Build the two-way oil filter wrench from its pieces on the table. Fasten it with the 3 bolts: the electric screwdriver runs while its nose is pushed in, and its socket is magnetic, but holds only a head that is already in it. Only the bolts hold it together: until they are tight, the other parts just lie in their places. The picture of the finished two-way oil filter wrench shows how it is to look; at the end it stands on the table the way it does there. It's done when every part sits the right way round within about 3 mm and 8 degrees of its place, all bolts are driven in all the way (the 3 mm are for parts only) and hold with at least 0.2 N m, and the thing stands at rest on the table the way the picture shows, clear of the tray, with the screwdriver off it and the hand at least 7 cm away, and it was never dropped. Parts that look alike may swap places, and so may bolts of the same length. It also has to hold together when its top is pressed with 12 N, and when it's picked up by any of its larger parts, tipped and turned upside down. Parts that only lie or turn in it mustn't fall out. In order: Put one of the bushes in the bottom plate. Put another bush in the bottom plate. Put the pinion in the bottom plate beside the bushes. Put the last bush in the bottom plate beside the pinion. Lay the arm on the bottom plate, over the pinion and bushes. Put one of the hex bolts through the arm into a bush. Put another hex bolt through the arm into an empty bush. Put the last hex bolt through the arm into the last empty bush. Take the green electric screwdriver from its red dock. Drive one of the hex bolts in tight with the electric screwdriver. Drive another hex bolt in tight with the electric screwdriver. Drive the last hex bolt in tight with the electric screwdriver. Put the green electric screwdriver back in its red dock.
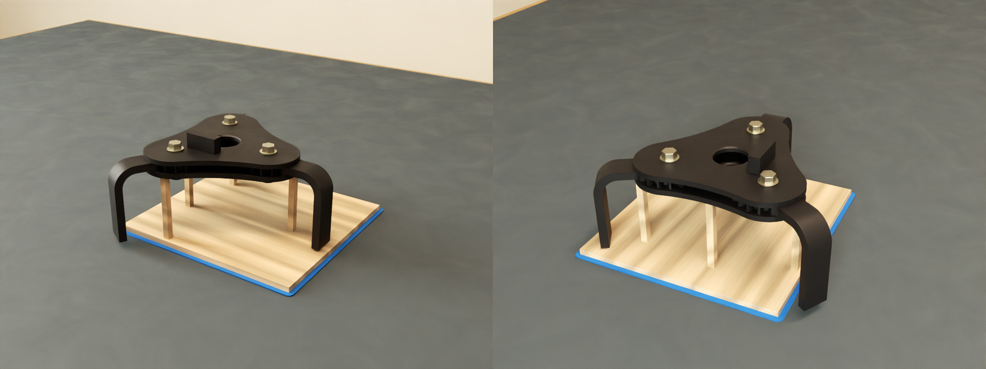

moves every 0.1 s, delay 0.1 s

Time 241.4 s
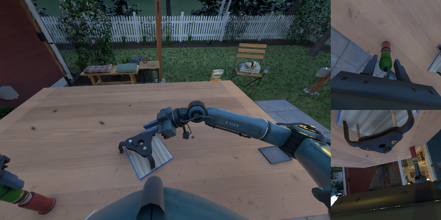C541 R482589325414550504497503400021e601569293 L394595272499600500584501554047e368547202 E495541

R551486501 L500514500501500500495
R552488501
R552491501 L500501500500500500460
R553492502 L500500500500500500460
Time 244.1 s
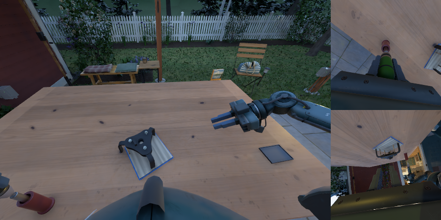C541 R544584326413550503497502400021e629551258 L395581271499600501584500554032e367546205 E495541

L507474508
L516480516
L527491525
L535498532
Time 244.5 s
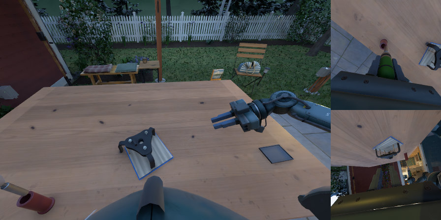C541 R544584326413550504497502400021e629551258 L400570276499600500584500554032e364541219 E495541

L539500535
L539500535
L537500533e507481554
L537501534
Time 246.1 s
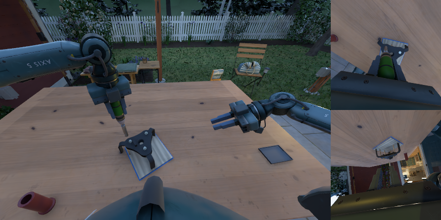C541 R544585326413550504497502400021e629551258 L458574328500600500584500554032e394525289 E495541

hold
hold
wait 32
L501500498
L504503492
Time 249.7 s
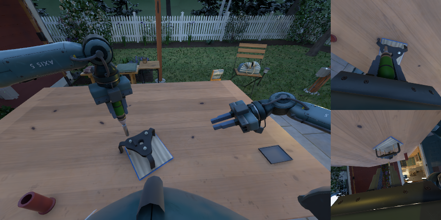C541 R544585326413550504497502400021e629551258 L458574328500600501584500554032e394525289 E495541

L507506488
L507508490
L505507493
hold
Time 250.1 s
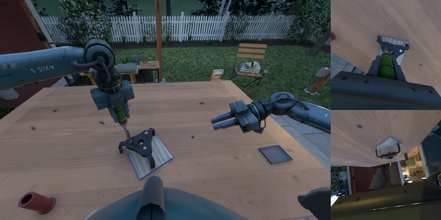C541 R544585326413550504497502400021e629551258 L460577324500600501584500554032e394526289 E495541

hold
L500499500
hold
L500500500
L500502500
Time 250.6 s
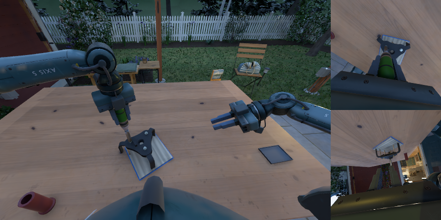C541 R544585326413550504497502400021e629551258 L461578323500600501584500554032e394526289 E495541

L500504500
L500505500
L500505500
L501505500
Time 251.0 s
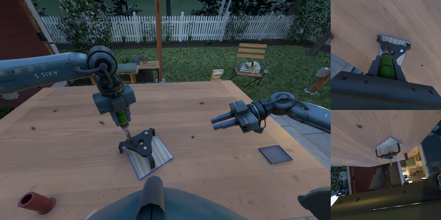C541 R544585326413550504497502400021e629551258 L461580323500600501584500554031e394527289 E495541

L500506500
hold
L500504500
L500505500
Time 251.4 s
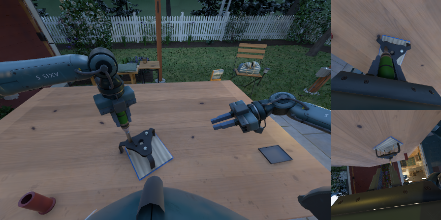C541 R544585326413550504497502400021e629551258 L461580324500600501584500554031e394528290 E495541

hold
hold
L499505500
hold
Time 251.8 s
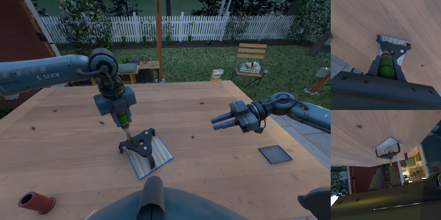C541 R544585326413550504497502400021e629551258 L461581324500600501584500554031e394528290 E495541

L500505500
L500505500
hold
L500505500
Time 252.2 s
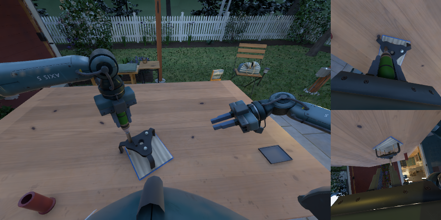C541 R544585326413550504497502400021e629551259 L461581324500600501584500554031e394528290 E495541

hold
L500505500
L499506500
hold
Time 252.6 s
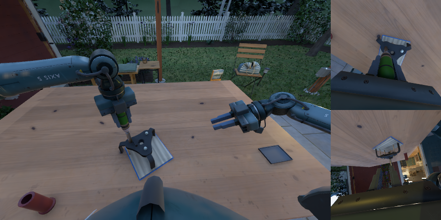C541 R544585326413550504497502400021e629551258 L461581324500600501584500554031e394528290 E495541

hold
hold
L500505500
hold
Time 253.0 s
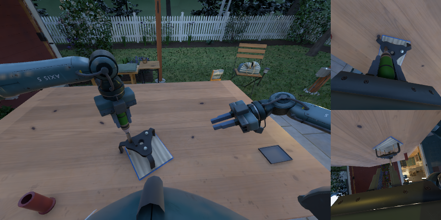C541 R544585326413550504497502400021e629551258 L461582324500600501584500554031e393528290 E495541

L500505500
L500506500
hold
hold
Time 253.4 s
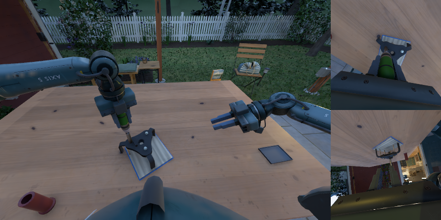C541 R544585326413550504497502400021e629551259 L461582324500600501584500554031e394529290 E495541

hold
L499505500
L500506500
hold
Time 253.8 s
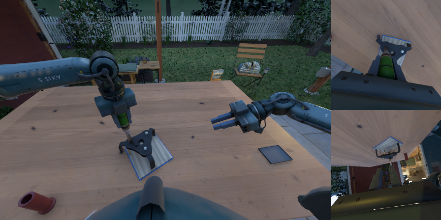C541 R544585326413550504497502400021e629551259 L461582324500600501584500554031e394529290 E495541

hold
hold
hold
L499505500
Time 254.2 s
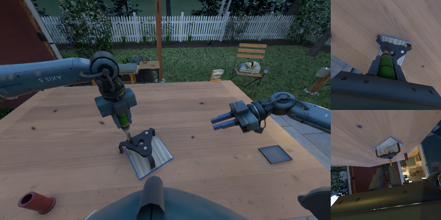C541 R544585326413550504497502400021e629551259 L461582324500600501584500554032e394529290 E495541

hold
hold
hold
Le502553506
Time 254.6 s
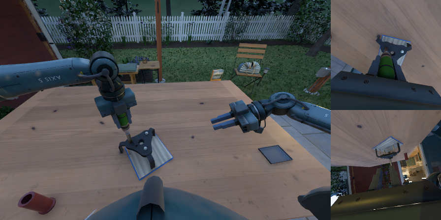C541 R544585326413550504497502400021e629551259 L461582324500600501584500554032e393529290 E495541

hold
L499501500
L499497500
L499494500
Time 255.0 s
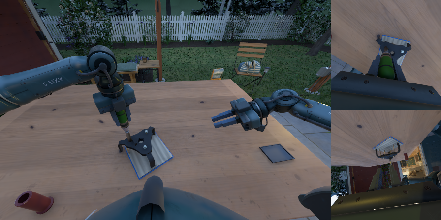C541 R544582326413550504497502400021e629550258 L461579323500600501584500554032e394539291 E495541

R500501501 L500491500
L500486500
L503486502e504486502
L513491509e512483507
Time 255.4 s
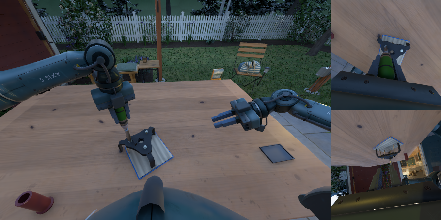C541 R544582326413550504497502400021e629550258 L461575323500600500584500554032e395537291 E495541

L524495516
L532498520
L532500521
L524503517
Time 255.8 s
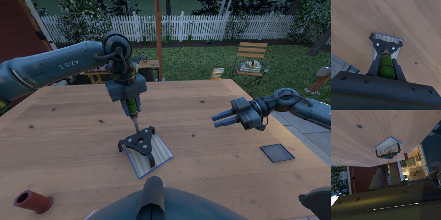C541 R544581326413550503497502400021e629550258 L471573330500600500584500554032e403531296 E495541

L514505510
L506504504
L502501501
hold
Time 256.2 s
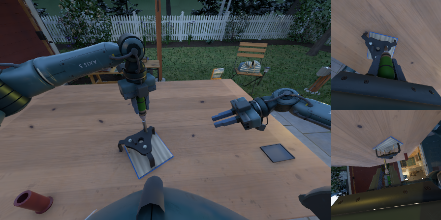C541 R544581326413550504497502400021e629550258 L477574334500600500584500554032e411532300 E495541

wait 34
L501502500
L501504501
L501506501
L500506500
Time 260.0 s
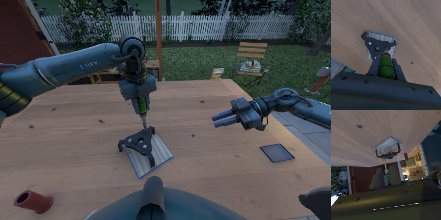C541 R544582326413550504497502400021e629550258 L477575334500600501584500554032e411532301 E495541

L500505500
L500505500
L500505499
L500503500
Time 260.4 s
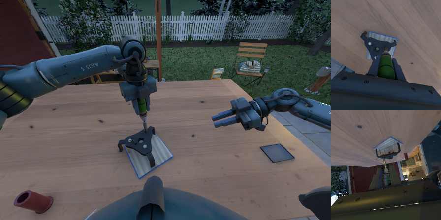C541 R544582326413550504497502400021e629550258 L477576334500600500584500554032e411533300 E495541

L500504500
L500505500
L500505500
L500505500
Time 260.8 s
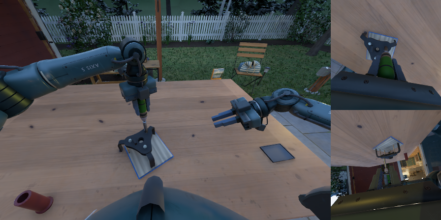C541 R544582326413550504497502400021e629550258 L477577334500600501584500554032e411533301 E495541

L500505500
L500506500
hold
hold
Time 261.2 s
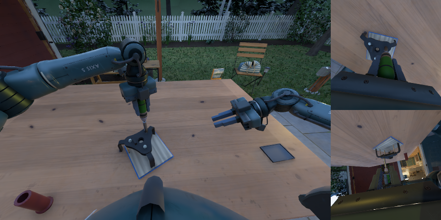C541 R544582326413550504497502400021e629550258 L477577335500600501584500554032e411533301 E495541

L500506500
hold
hold
hold
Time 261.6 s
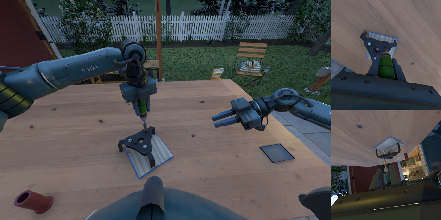C541 R544582326413550504497502400021e629550258 L477578335500600500584500554032e411534301 E495541

L500506500
hold
L501506500
hold
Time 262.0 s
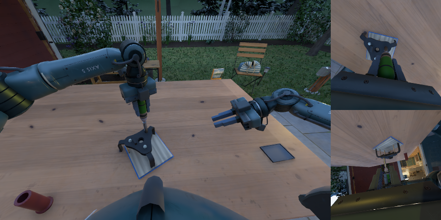C541 R544582326413550504497502400021e629550258 L477578334500600500584500554032e411534301 E495541

L500506500
L500506500
hold
hold
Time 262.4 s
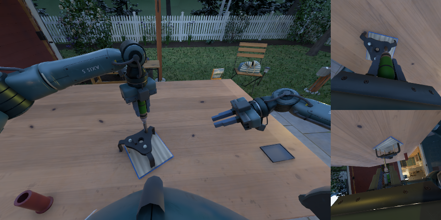C541 R544581326413550504497502400021e629550258 L477578335500600500584500554032e411534301 E495541

L500506500
L500506500
hold
hold
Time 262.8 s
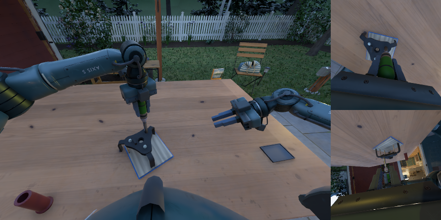C541 R544581326413550504497502400021e629550258 L477578335500600500584500554032e411534301 E495541

L501506500
hold
L500506500
hold
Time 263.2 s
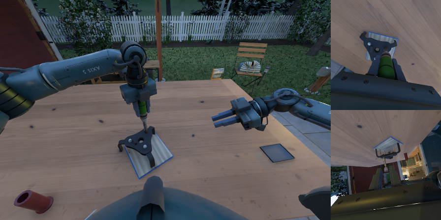C541 R544581326413550504497502400021e629550259 L477579335500600500584500555032e411534301 E495541

hold
hold
hold
hold
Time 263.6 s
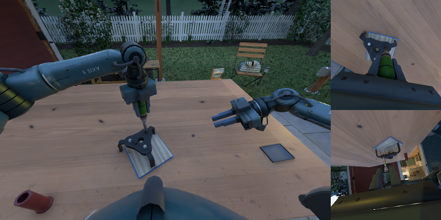C541 R544581326413550504497502400021e629550258 L477579335500600500584500555032e411534301 E495541

Le501514501
hold
L500501500
L500496500
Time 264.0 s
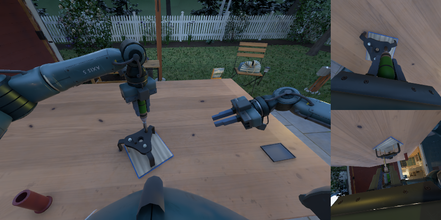C541 R544580326413550504497502400021e629550258 L477577334500600500584500554032e411536301 E495541

L500493500
L500490500
L501486499
L501486495e499486498
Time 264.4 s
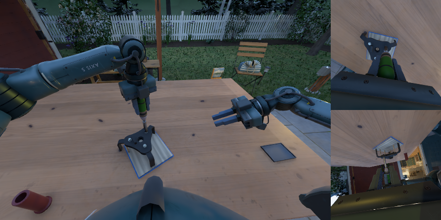C541 R544580326413550504497502400021e629550258 L477574334500600500584500554032e412534301 E495541

L501491484e494484496
L502495472
L502498462
L502500460
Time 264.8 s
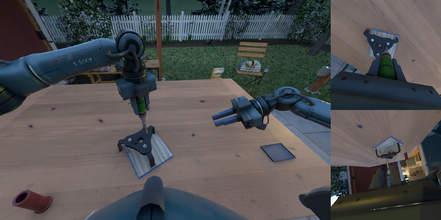C541 R544580326413550504497502400021e629550258 L478572328500600501584500554032e410530299 E495541

L502503470
L501505482
L501504492
hold
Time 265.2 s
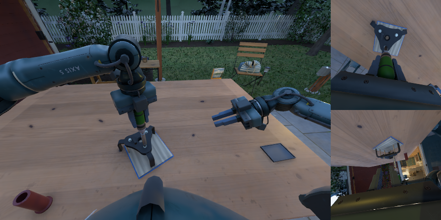C541 R544581326413550503497502400021e629550258 L478573314500600501584500554032e406531298 E495541

hold
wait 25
L500499499
hold
hold
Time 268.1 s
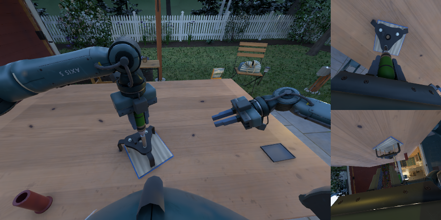C541 R544581326413550504497502400021e629550258 L479573314500600500584500554032e406531298 E495541

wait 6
L500502500
L499504500
L499506500
L500506500
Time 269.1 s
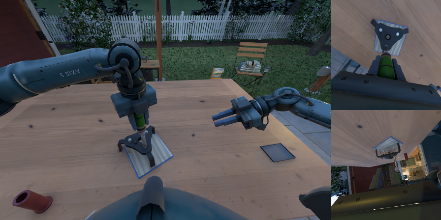C541 R544581326413550504497502400021e629550258 L478574314500600501584500554032e406532298 E495541

L500506500
hold
L500505500
hold
